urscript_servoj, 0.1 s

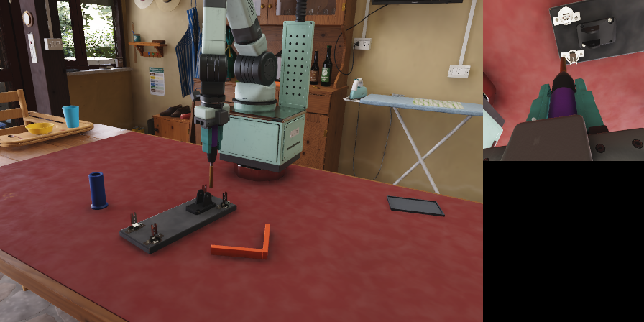R joints 7 26 17 136 -26 23 -48, 317 3 939, -4 -5 -100, 99 -17 -3, 30. Camera 1125 572 1240, -82 -47 -33, -51 86 2
servoj([0.1277, 0.4495, 0.3005, 2.3803, -0.4539, 0.4058, -0.8325])
rq_move(174)

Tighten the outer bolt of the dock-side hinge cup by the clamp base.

servoj([0.0730, 0.4651, 0.2735, 2.3564, -0.4736, 0.4389, -0.7873])
rq_move(254)
